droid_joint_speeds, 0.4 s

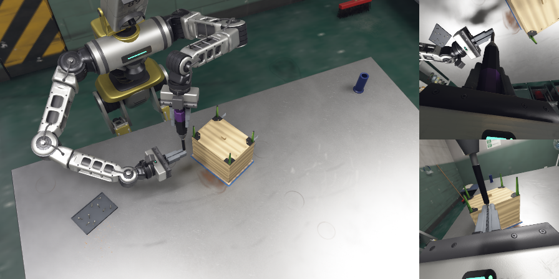R joints 67 44 -87 89 -10 44 -104, 463 -20 953, -1 100 -9, 100 1 0, 2. L joints 113 16 -83 84 102 -90 33, 467 -15 1135, 24 -19 -95, 62 79 0, 34. Torso joints 380. Base. Camera 1176 -326 2148, -49 29 -82, 52 85 -1

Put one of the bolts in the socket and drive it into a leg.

[0.04, 0.02, 0.00, 0.03, -0.01, -0.01, 0.05, 0.96, 0.01, -0.01, -0.01, 0.00, -0.01, 0.00, 0.00, 0.79, 0.000, 0.000, 0.000, 0.000]
